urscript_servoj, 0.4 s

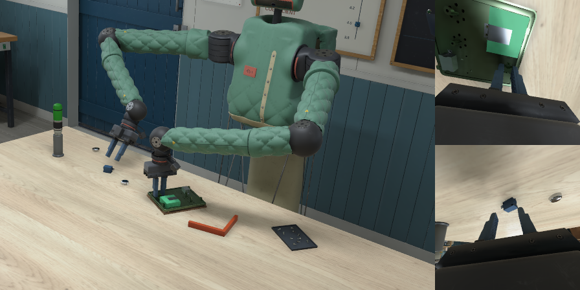R joints 82 73 -114 131 28 -58 84, 621 -368 58, 58 -3 -82, 5 100 0, 43. L joints 76 23 -98 100 74 -80 -37, 704 -52 33, 1 1 -100, 90 -44 0, 16. Torso joints 684. Base. Camera 2083 1066 898, -79 -51 -35, -57 82 9
servoj([1.4331, 1.2795, -1.9940, 2.2855, 0.4840, -1.0187, 1.4608]) # right
rq_move(154) # right
servoj([1.3343, 0.4058, -1.7098, 1.7470, 1.2939, -1.3899, -0.6426]) # left
rq_move(217) # left
set_torso([0.684])
set_base([0.000, 0.000, 0.0000])

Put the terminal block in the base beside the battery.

servoj([1.3333, 0.4036, -1.7088, 1.7431, 1.2993, -1.3923, -0.6418]) # left
rq_move(182) # left
set_base([0.000, 0.000, -0.0004])
